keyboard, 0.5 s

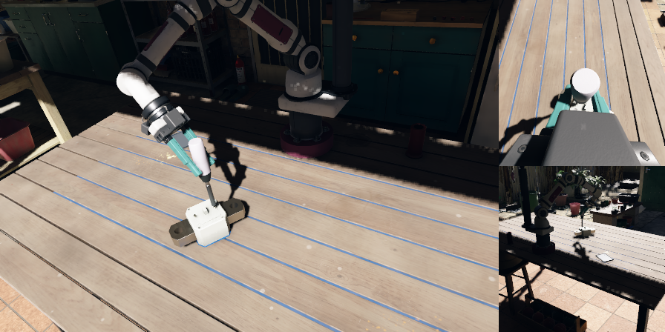R -171 454 643, 52 76 -40, -62 1 -79, 33. Camera 650, -8 59 80, 99 14 0

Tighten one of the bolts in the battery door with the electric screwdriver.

> f6 w1 x33
